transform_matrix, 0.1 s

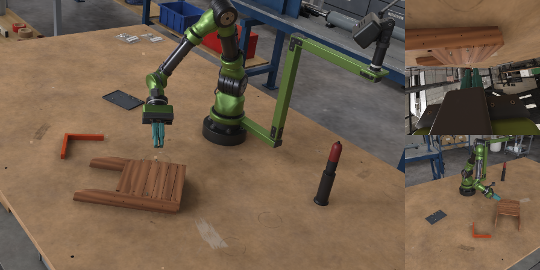R 371 87 881, 40 71 -58, -87 49 0, 6. Camera 1159 1131 1696, -59 -63 -51, -77 62 11
matrix: -0.282 -0.872 0.400 0.371 -0.504 0.490 0.711 0.087 -0.816 -0.001 -0.578 0.881; gripper: 0.006

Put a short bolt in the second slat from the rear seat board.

matrix: -0.205 -0.885 0.419 0.366 -0.384 0.466 0.797 0.091 -0.900 0.003 -0.435 0.881; gripper: 0.000
